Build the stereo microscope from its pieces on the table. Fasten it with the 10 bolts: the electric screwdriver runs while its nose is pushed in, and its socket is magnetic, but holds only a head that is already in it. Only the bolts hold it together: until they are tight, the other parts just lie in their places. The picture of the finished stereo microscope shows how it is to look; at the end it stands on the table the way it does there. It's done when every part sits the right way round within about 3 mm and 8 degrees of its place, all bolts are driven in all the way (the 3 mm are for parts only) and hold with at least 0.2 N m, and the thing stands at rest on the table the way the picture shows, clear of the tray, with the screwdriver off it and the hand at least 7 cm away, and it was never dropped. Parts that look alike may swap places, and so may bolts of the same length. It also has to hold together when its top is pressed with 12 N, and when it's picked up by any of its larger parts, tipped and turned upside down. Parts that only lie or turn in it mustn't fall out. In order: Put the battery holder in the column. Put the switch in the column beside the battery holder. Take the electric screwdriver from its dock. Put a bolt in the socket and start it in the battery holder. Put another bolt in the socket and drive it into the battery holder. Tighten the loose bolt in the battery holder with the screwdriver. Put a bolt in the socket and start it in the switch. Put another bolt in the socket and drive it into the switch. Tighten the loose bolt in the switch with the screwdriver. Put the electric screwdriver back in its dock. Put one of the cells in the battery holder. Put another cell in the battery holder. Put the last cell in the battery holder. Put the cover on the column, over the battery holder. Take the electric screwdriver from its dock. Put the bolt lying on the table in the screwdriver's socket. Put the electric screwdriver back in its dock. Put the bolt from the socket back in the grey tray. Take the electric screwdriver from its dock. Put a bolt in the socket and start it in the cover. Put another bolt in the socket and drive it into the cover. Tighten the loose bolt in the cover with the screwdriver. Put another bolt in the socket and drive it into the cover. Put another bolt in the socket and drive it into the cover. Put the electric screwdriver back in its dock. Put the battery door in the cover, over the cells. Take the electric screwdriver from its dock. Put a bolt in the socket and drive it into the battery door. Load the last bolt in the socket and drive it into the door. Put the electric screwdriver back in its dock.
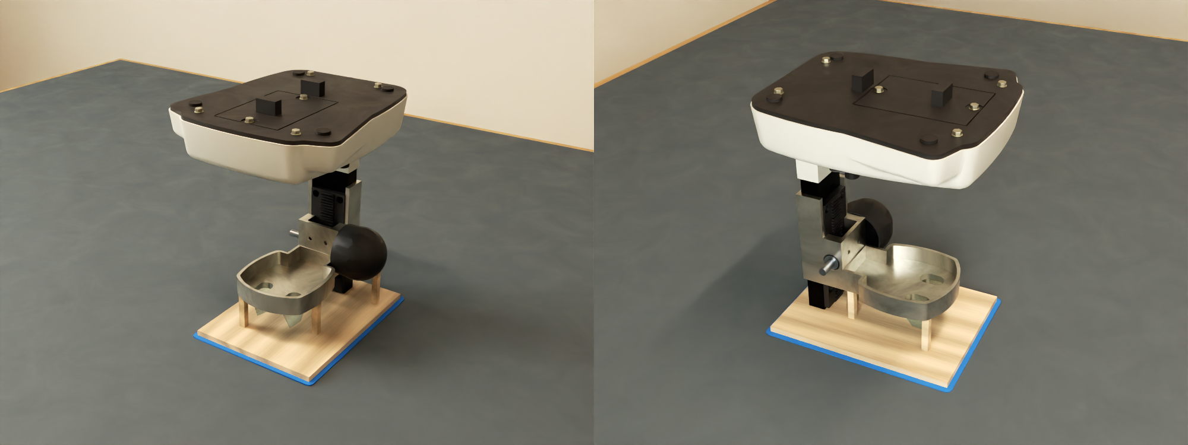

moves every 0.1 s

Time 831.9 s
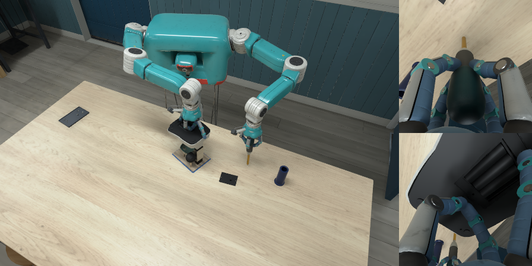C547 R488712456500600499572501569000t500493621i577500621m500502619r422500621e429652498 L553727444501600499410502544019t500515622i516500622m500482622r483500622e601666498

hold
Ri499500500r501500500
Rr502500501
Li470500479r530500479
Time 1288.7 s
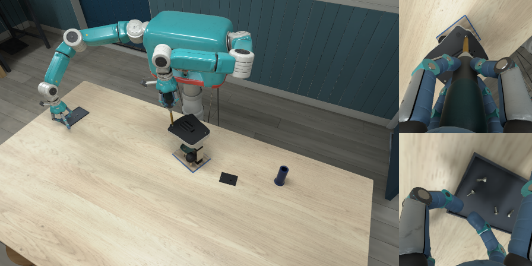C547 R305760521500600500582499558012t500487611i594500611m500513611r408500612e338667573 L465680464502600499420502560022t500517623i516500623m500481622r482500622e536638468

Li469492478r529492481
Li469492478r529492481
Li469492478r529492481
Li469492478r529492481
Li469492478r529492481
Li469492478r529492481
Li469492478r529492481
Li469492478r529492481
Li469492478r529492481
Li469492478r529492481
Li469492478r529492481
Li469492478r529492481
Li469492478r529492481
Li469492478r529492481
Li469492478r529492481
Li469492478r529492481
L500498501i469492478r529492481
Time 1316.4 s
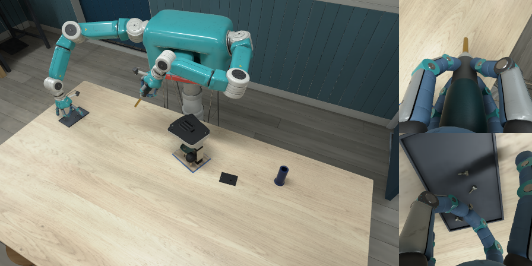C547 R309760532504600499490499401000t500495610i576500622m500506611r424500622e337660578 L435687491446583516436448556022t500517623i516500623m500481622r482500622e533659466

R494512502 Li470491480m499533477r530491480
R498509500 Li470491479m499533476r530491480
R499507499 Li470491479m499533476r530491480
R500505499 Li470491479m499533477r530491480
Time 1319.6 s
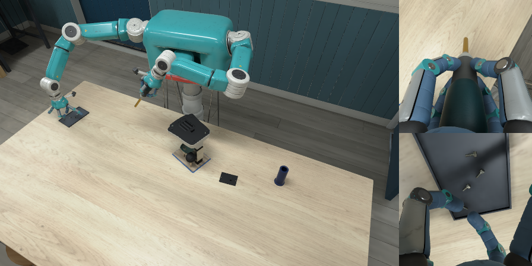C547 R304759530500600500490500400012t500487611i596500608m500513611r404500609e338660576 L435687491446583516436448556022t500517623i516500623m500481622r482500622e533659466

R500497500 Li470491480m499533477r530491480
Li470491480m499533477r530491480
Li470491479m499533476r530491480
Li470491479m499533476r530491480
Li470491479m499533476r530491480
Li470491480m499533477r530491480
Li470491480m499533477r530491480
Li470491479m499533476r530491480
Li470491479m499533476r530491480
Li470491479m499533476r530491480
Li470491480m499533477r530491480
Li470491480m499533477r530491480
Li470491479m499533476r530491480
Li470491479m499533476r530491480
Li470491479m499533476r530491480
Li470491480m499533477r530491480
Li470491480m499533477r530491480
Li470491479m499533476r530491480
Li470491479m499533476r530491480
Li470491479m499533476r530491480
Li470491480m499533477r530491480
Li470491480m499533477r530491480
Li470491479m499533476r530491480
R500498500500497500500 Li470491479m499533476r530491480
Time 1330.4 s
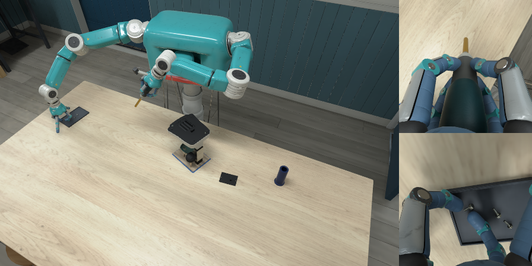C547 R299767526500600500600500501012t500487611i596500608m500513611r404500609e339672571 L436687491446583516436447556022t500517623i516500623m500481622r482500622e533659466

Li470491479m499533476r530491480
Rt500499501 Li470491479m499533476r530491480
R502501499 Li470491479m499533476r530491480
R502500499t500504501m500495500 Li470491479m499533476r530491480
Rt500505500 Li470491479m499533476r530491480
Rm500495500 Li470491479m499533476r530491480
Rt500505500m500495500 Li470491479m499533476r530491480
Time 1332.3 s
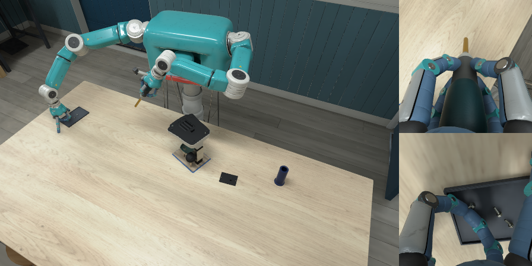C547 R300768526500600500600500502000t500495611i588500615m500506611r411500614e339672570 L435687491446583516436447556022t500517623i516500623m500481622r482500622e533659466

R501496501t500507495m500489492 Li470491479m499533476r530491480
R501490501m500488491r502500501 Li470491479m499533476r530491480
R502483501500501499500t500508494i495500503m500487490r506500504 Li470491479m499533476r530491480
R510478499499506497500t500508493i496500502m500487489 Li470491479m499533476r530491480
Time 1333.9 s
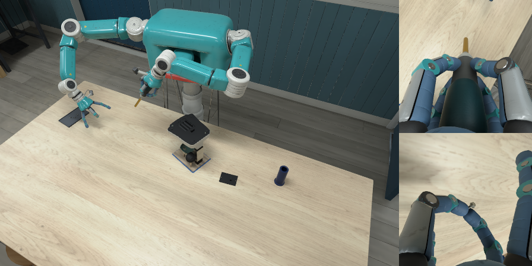C547 R362745510552584484543458420000t500495611i576500622m500506611r425500622e337657578 L436687491446583516436448556022t500517623i516500623m500481622r482500622e533658466

R553492489509520482500 Li470491479m499533476r530491480
R553490487510519482500 Li470491479m499533476r530491480
R551490488511518482500 Li470491479m499533476r530491480
R550490489511517482500 Li470491479m499533476r530491480
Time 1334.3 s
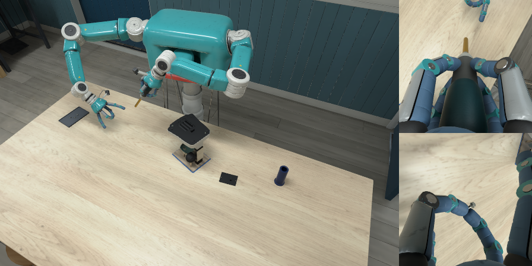C547 R385742505567571479507465406000t500495611i576500622m500506611r425500622e338660574 L435687491446583516436448556022t500517623i516500623m500481622r482500622e533658466

R549489490512516482500 Li470491479m499533476r530491480
R545489491512514483500 Li470491479m499533476r530491480
R536491493509511487500e502506487 Li470491479m499533476r530491480
R523494496506507492500 Li470491479m499533476r530491480
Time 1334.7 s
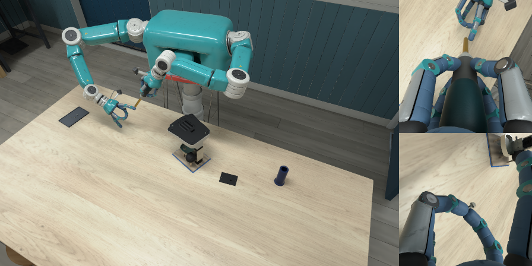C547 R403739501577559475483482403000t500495611i576500622m500506611r425500622e339664568 L435688491446583516436447556022t500517623i516500623m500481622r482500622e533659466

R509496499503503496500 Li470491479m499533476r530491480
Li470491478m499533476r530491480
Li470491479m499533476r530491480
Li470491479m499533476r530491480
Li470491479m499533476r530491480
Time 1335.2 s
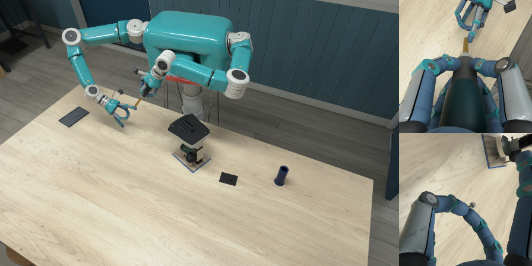C547 R404738501578557475481484403000t500495611i576500622m500506611r425500622e339664568 L435687491446583516436447556022t500517623i516500623m500481622r482500622e533659466

Rt500511490m500482483 L499501501i470491479m499533476r530491480
Rt500513488m500480480 L494508503i470491479m499533476r530491480
Rt500514487m500479479 L488517505i470491479m499533476r530491480
L482525507i470491479m499533476r530491480
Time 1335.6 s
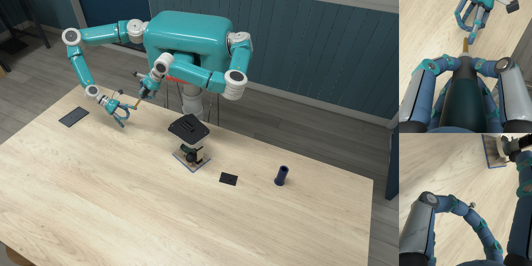C547 R404738501578557475481483403000t500495611i576500622m500506611r425500622e339664568 L433692492446583516436448556022t500517623i516500623m500481622r482500622e530661466

L480528508i470491479m499533476r530491480
L483525507i470491479m499533476r530491480
L488520505i470491479m499533476r530491480
L492511504i470491479m499533476r530491480
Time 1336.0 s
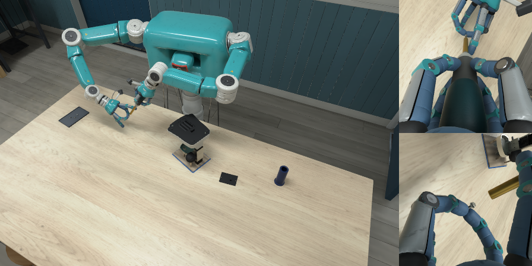C547 R404738501578557475481483403000t500495611i576500622m500506611r425500622e339664568 L425704494446583516436448556022t500517623i516500623m500481622r482500622e524668468

L495504503i470491479m499533476r530491480
R500497501 L498500502i470491479m499533476r530491480
Li470491479m499533476r530491480
Li470491479m499533476r530491480
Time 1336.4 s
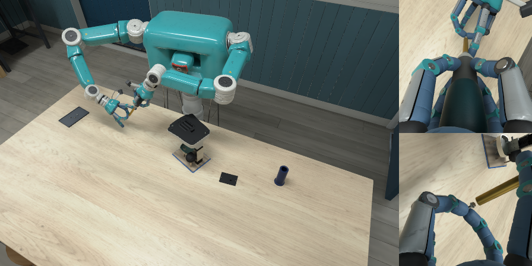C547 R404738501578557475481483403000t500495611i576500622m500506611r425500622e339664568 L424705495446583516436448556022t500517623i516500623m500481622r482500622e522669469

Li470491479m499533476r530491480
Li470491479m499533476r530491480
Li470491479m499533476r530491480
Li470491479m499533476r530491480
Li470491479m499533476r530491480
Li470491478m499533476r530491480
Li470491478m499533476r530491480
Li470491479m499533476r530491480
Li470491479m499533476r530491480
Li470491479m499533476r530491480
Li470491479m499533476r530491480
Li470491479m499533476r530491480
Li470491479m499533476r530491480
Li470491479m499533476r530491480
Li470491479m499533476r530491480
Li470491479m499533476r530491480
Li470491479m499533476r530491480
Li470491479m499533476r530491480
Li470491479m499533476r530491480
Li470491479m499533476r530491480
L500498500i470491479m499533476r530491480
L499498500i470491479m499533476r530491480
L499499501i470491479m499533476r530491480
L499500501i470491479m499533476r530491480
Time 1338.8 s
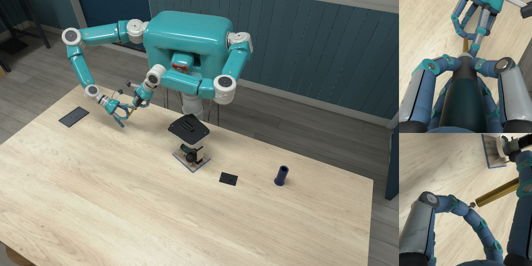C547 R404738501578557475482483403000t500495611i576500622m500506611r425500622e339664568 L423706495446583516436448556022t500517623i516500623m500481622r482500622e522669469

L499500501i470491479m499533476r530491480
Li470491479m499533476r530491480
L500498502501499500500i470491479m499533477r530491481
R501498501 L501498503503496499500i470491479m499533477r530491481
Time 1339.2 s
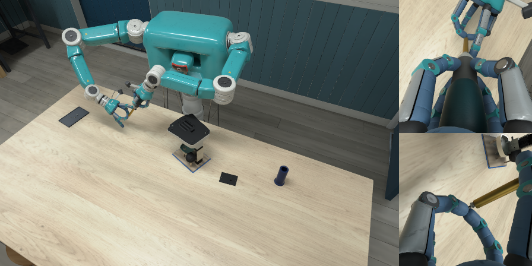C547 R404738501578557475481483403000t500495611i576500622m500506611r425500622e339664568 L423706495446583516435447555022t500517623i516500623m500481622r482500622e522669469

L501498503509486497500i470491479m499533476r530491480
L501498502517473495500i470491479m499533476r530491480
L501498501522465493500i470491479m499533476r530491480
L501498501524462493500i470491479m499533476r530491480
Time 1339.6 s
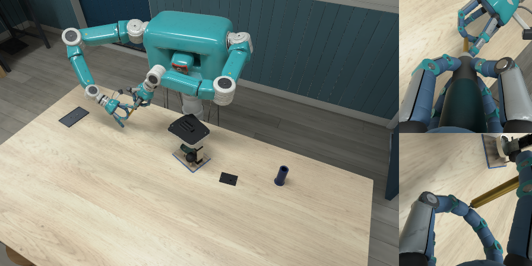C547 R404738501578557475481483403000t500495611i576500622m500506611r425500622e339664568 L423707495446583516419444516022t500517623i516500623m500481622r482500622e522671469

L500498502524461493500i470491479m499533476r530491480
L500498502525461493500i470491479m499533477r530491481
L500498502524464493500i470491479m499533477r530491481
L501499502521468494500i470491479m499533476r530491480
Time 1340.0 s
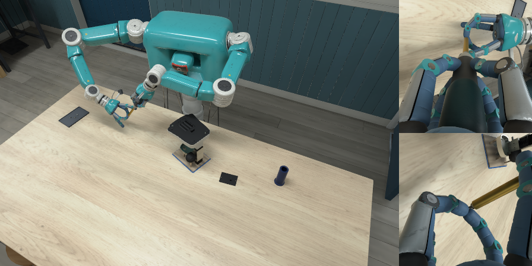C547 R404738501578557475482483403000t500495611i576500622m500506611r425500622e339664568 L423707495446583515423458452022t500517623i516500623m500481622r482500622e521674470

L501499502515477496500i470491479m499533476r530491480
L500499502506489498500i470491479m499533476r529491481
L500498501i470491479m499533476r529491481
Rt500513488 L500498501500500500500i470491479m499533477r529491481
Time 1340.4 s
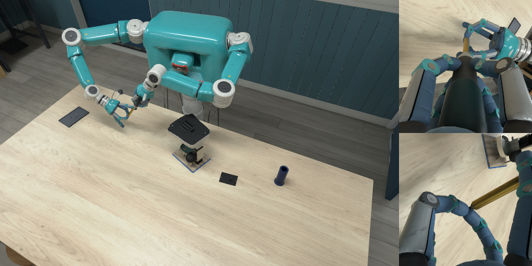C547 R404738501578557475482483403000t500495611i576500622m500506611r425500622e339664568 L423707496446583514434469431022t500517623i516500623m500481622r482500622e521675470

Li470491479m499533477r529491481
Li470491479m499533477r529491481
Li470491478m499533476r529491480
L500498501497505501500i470491478m499533476r529491480
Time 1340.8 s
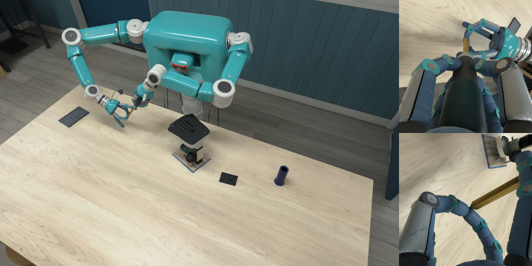C547 R404738501578557475482483403000t500495611i576500622m500506611r425500622e339664568 L423707495446583515434468432022t500517623i516500623m500481622r482500622e521675470

Rm500479478 L500498501490514502500i470491479m499533477r529491481
L500498501484523504500i470491479m499533477r529491481
L500498501481529505500i470491479m499533477r529491481
L500498501480530505500i470491479m499533476r529491481
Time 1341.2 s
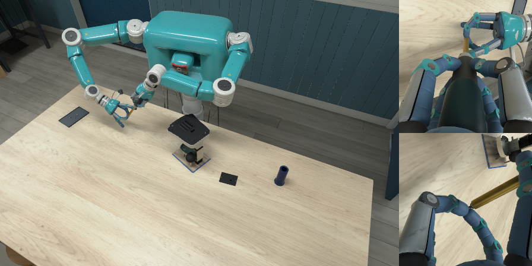C547 R404738501578557475482483403000t500495611i576500622m500505611r425500622e339664568 L423707496446583514420454462022t500517623i516500623m500481622r482500622e522673470

L500498501481527505500i470491479m499533476r529491481
L500499501486520504500i470491479m499533477r529491481
L500499500493510502500i470491479m499533477r529491481
Li470491479m499533477r529491481
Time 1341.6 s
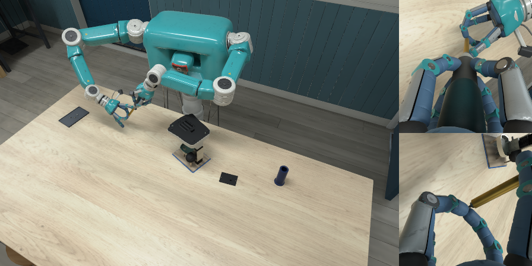C547 R404738501578557475481483403000t500495611i576500622m500505611r425500622e339664568 L423707495446583514416445497022t500517623i516500623m500481622r482500622e522671469

L500498501i470491479m499533477r529491481
Li470491479m499533477r529491481
Li470491479m499533477r529491481
Li470491479m499533477r529491481
Li470491479m499533477r529491481
L500498500i470491479m499533477r529491481
L500497500501501500500i470491478m499533476r529491481
L500496499i470491478m499533476r529491481
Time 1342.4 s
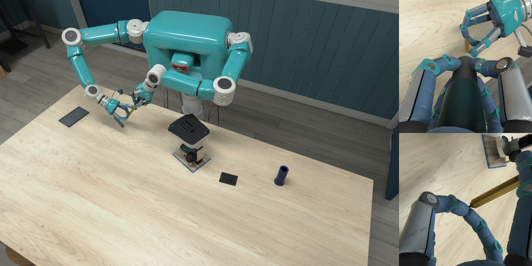C547 R404738501578557475481483403000t500495611i576500622m500505611r425500622e339664568 L423707495446583514416446497022t500517623i516500623m500481622r482500622e522671469

L501496499500501500500i470491479m499533477r529491481
L501496498499502500500i470491479m499533477r529491481
L501496498496507501500i470491478m499533476r529491481
L502495499488520504500i470491478m499533476r529491481
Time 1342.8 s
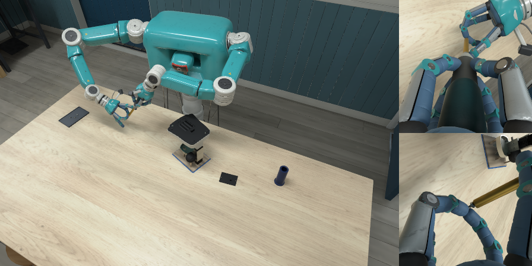C547 R404738501578557475482483403000t500495611i576500622m500505611r425500622e339664568 L423706494446583516416446500022t500517623i516500623m500481622r482500622e522671469

L502495500480530506500i470491478m499533476r529491481
R500499501 L502495501478532506500i470491479m499533477r529491481
L502495501482527505500i470491479m499533477r529491481
L501496501491515503500i470491478m499533476r529491481
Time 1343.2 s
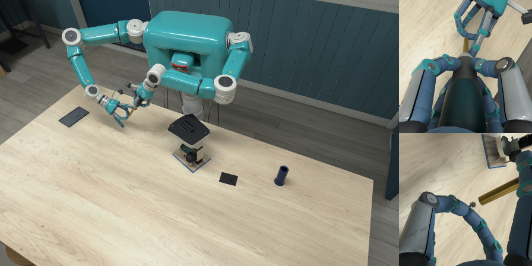C547 R404738501578557475482483403000t500495611i576500622m500505611r425500622e339664568 L424705494446583516433447552022t500517623i516500623m500481622r482500622e523668469

Li470491478m499533476r529491481
Li470491478m499533476r529491481
Li470491478m499533476r529491481
Li470491478m499533476r529491481
Li470491478m499533476r529491481
Li470491478m499533476r529491481
Li470491478m499533476r529491481
Li470491478m499533476r529491481
Li470491478m499533476r529491481
Li470491478m499533476r529491481
Li470491478m499533476r529491481
Li470491478m499533476r529491481
Li470491478m499533476r529491481
Li470491478m499533476r529491481
Li470491478m499533476r529491481
R500497501 L501497501i470491478m499533476r529491481
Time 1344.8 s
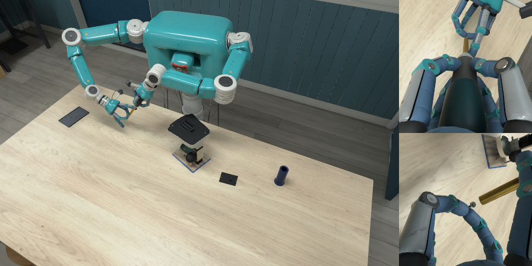C547 R404738501578557475482483403000t500495611i576500622m500505611r425500622e339664568 L424705494446583516435447555022t500517623i516500623m500481622r482500622e523668469

R498497501 L502495500i470491478m499533476r529491481
R493494503 L505490500i470491478m499533476r529491481
R486490506500500501500 L509484499i470491478m499533476r529491481
R474492508501500505500 L515474496i470491478m499533476r529491481
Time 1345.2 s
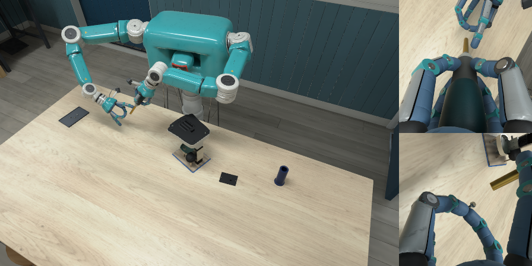C547 R399735502577559475482483403000t500495611i576500622m500505611r425500622e338662570 L427701494446583516435447555022t500517623i516500623m500481622r482500622e524667468

R462500511502500509500 L521465493i470491478m499533476r529491481
R453507513504500512500 L522465494i470491478m499533476r529491481
R448511514505500514500 L519471496i470491478m499533476r529491481
R447513514505500516500 L512482499500501500500i470491478m499533476r529491481
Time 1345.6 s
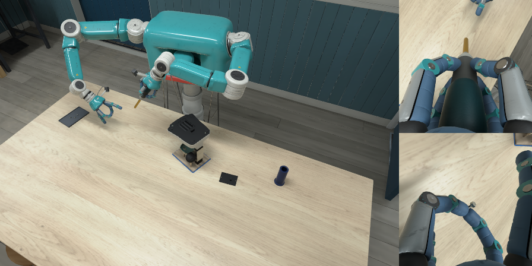C547 R378740508565573479484486402000t500497609i576500622m500503609r425500622e338657575 L435688491446583516435447555022t500517623i516500623m500481622r482500622e532660466

R448513514505500516500 L505492500i470491478m499533476r529491481
R449511513505500515500t500512489m500481482 Li470491478m499533476r529491481
R449508513505499515500 Li470491478m499533476r529491481
R449506513505499516500 Li470491478m499533476r529491481
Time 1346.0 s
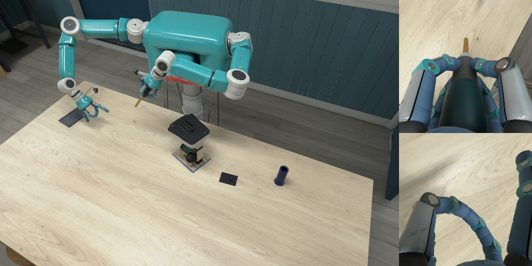C547 R355745513546587485488490401000t500497610i576500622m500503610r425500622e338654577 L435687491446583516436447556022t500517623i516500623m500481622r482500622e533659465

R450506514505500516500t500513488m500481481 Li470491478m499533476r529491481
R451507513505501516500 Li470491478m499533476r529491481
R451509511505500515500 L500497501i470491478m499533476r529491481
R451511512505500515500m500480480 Li470491478m499533476r529491481
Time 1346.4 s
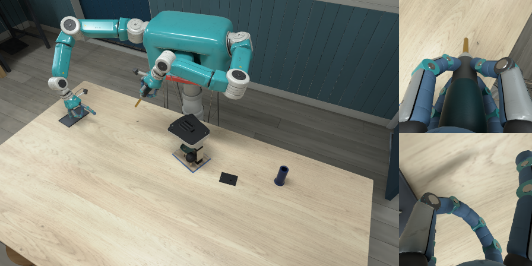C547 R332750518525596492490495401000t500497610i576500622m500503610r425500622e338654577 L435687491446583516436447556022t500517623i516500623m500481622r482500622e533659466

R451514515505500516500 Li470491478m499533476r529491481
R453517516504500515500 Li469491478m499533476r529491481
R456521515504500514500t500513488m500481481 Li469491478m499533476r529491481
R467521510503500511500 Li470491478m499533476r529491481
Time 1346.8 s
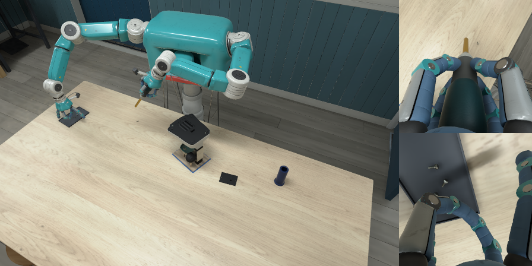C547 R312759524504600498490499400000t500497610i576500622m500503610r425500622e338658574 L435687491446583516436447556022t500517623i516500623m500481622r482500622e533659466

R480517505502500507500r499500499 Li470491478m499533476r529491481
R491513503t500512489i501500500m500482482 Li469491478m499533476r529491481
R498511501i501500499m500482483r498500499 Li469491479r529491482
R501509500i501500499 Li469491478m499533476r529491481
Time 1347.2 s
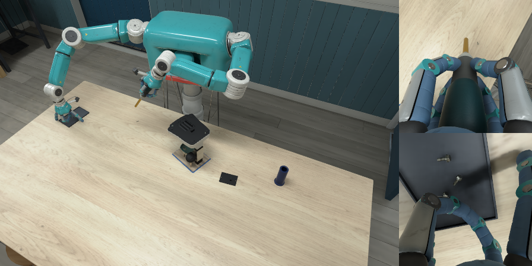C547 R308765525500600500490500400000t500497610i576500622m500503611r424500621e338663571 L435687491446583516436447556022t500517623i516500623m500481622r482500622e533659466

R500506499i501500499 Li469491478m499533476r529491481
R500503499t500511490m500483484r499500500 Li470491478m499533476r529491481
Ri501500500 Li470491478m499533476r529491481
Rr499500500 Li470491478m499533476r529491481
Li470491478m499533476r529491481
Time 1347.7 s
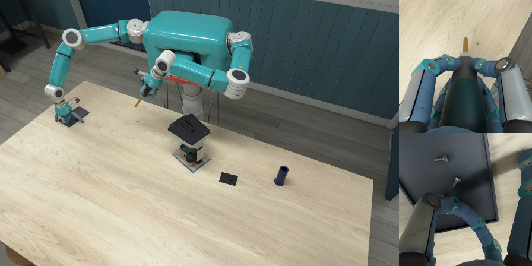C547 R308766525500600500490500400000t500497611i578500621m500503611r423500621e339664570 L436687491446583516436447556022t500517623i516500623m500481622r482500622e533659466

Rr499500499 Li470491478m499533476r529491481
Li470491478m499533476r529491481
Rt500509491i503500498m500486486r498500499 Li470491478m499533476r529491481
Rt500501496i506500497m500495494r493500497 Li470491478m499533476r529491481
Rt500493500i513500492m500506499r488500493 Li470491478m499533476r529491481
Rt500490501i510500494m500510501r485500490 Li470491478m499533476r529491481
Rt500492502i509500493r487500490 Li470491478m499533476r529491481
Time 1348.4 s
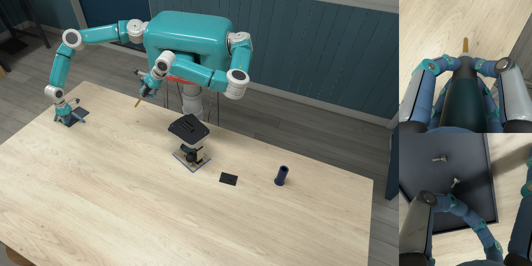C547 R308767525500600500490500400000t500494610i586500616m500505609r415500617e339665569 L435687491446583516436447556022t500517623i516500623m500481622r482500622e533659466

Ri509500493 Li470491478m499533476r529491481
Li470491478m499533476r529491481
Li470491478m499533476r529491481
Ri501500499 Li470491478m499533476r529491481
Li470491478m499533476r529491481
Li470491478m499533476r529491481
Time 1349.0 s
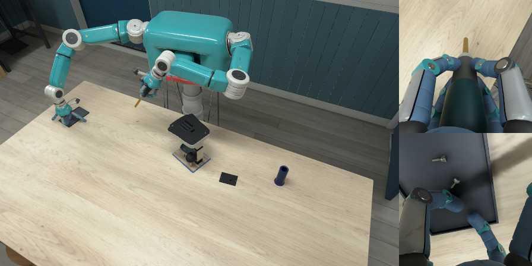C547 R308767525500600500490500400012t500488611i596500609m500513611r404500609e339665569 L435687491446583516436447556022t500517623i516500623m500481622r482500622e533659466

Li470491478m499533476r529491481
R500495501 Li470491478m499533476r529491481
R500491501 Li470491478m499533476r529491481
R499488499 Li470491478m499533476r529491481
R497485498 Li470491478m499533476r529491481
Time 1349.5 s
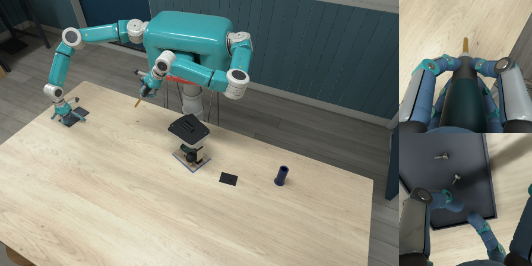C547 R308765525500600500490500400012t500488611i596500608m500513611r404500609e338663570 L435687491446583516436447556022t500517623i516500623m500481622r482500622e533659466

R496484497 Li470491479r529491482
R495484496 Li470491479r529491482
R497489497 Li470491478m499533476r529491481
R499494499 Li470491478m499533476r529491481
